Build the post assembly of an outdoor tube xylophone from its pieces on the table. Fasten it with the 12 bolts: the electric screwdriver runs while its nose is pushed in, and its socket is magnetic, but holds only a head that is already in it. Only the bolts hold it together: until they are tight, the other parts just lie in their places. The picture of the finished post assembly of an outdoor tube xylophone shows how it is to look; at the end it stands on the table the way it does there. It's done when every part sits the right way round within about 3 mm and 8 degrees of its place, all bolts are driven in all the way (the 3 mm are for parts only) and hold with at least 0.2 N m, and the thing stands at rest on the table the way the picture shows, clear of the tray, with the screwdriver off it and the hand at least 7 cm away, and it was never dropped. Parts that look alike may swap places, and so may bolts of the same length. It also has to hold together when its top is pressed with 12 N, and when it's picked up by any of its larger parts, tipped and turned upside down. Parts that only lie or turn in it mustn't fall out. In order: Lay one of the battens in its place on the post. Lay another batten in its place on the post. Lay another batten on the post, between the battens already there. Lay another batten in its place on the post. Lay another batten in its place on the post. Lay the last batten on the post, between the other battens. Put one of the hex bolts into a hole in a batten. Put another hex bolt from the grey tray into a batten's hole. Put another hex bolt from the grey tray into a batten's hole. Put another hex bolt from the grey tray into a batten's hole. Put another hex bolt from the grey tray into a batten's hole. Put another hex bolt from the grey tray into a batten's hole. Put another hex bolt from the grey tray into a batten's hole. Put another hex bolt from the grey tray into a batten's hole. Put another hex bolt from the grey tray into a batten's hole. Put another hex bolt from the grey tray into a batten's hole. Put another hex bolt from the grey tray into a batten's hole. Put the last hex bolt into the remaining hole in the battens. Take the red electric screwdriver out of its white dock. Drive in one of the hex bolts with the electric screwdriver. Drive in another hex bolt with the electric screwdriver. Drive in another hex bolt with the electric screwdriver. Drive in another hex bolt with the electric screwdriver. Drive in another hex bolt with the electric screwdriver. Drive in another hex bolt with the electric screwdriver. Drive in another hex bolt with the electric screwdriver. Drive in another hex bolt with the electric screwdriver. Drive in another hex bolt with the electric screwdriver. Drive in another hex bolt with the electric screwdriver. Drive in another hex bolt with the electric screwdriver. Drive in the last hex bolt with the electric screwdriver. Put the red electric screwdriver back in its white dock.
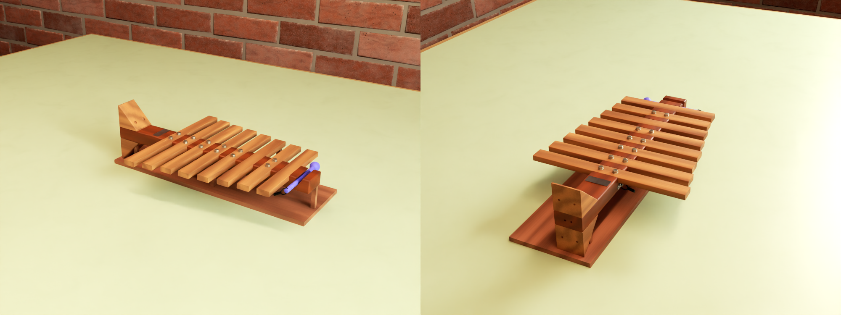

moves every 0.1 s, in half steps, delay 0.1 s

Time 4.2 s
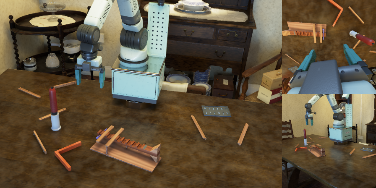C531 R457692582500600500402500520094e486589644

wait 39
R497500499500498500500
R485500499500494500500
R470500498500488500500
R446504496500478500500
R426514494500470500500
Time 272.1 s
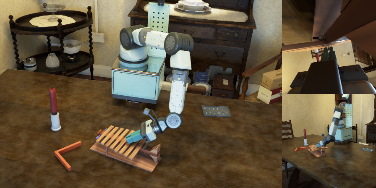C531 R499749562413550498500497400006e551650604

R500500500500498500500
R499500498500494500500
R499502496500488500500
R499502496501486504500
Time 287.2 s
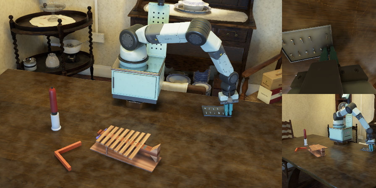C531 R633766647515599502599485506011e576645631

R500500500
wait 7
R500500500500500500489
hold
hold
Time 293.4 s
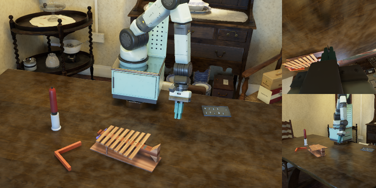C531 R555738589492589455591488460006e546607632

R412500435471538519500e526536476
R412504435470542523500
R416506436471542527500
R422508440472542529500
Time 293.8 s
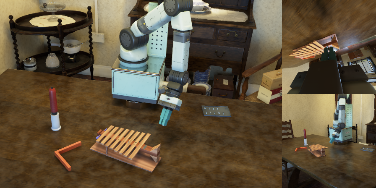C531 R536738575467576444579489439006e550614627

R429510442474542530500
R435514446478540529500
R438518450482534527500
R448524461488524519500
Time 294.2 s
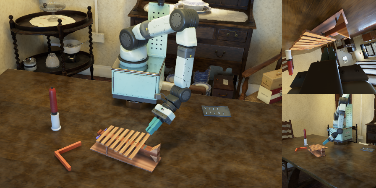C531 R521740562436555447559491420006e557630618

R462524471493514511500
R477520483496506506500
R491514493
R497508497500500500500
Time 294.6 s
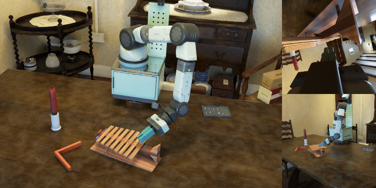C531 R512744556424545452549491414006e558642612

hold
hold
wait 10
R500502500
R498506501
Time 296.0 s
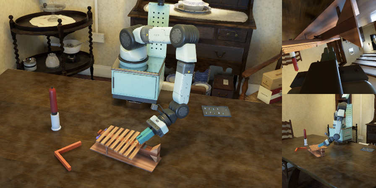C531 R512745555424545452549491414006e558643611

R497508499
R497508499
R499508498
R499510498
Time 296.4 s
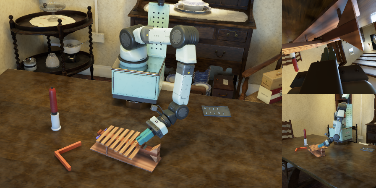C531 R511747555424545452549491414006e558644611

R500508500
hold
hold
hold
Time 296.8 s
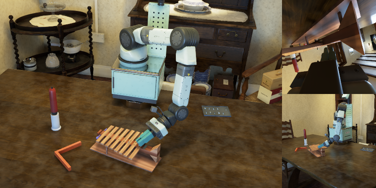C531 R511748555424545452549491414006e558645611

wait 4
R502502499
R502506499
R502506499
R500504500
R499504498500496500500
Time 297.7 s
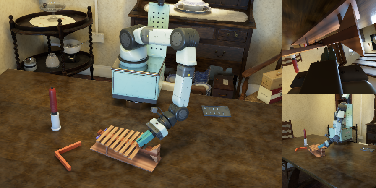C531 R512749555424544452549491414006e558646610

R501504497500490500500
R501502497502488499500
R501502497501492497500
R502502499
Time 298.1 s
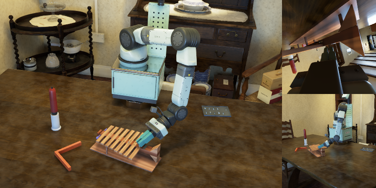C531 R512749555427544448554491416006e559646611

R503502501500502500500
R503502501500508500500
R501502502500510500500
R499502503500512500500
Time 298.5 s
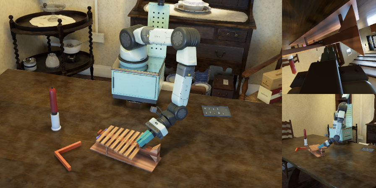C531 R512749555426544449553491415006e559646611

R499502503500512500500
R499502503501512497500
R499502503502508499500
R498502501500502500500
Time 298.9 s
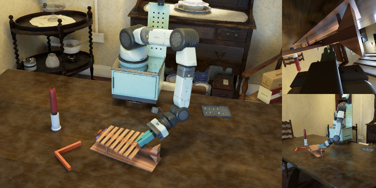C531 R512749555422545456545491411006e557646610

R497502499500498500500
R497502499500492500500
R499502496500488500500
R499502498498490505500
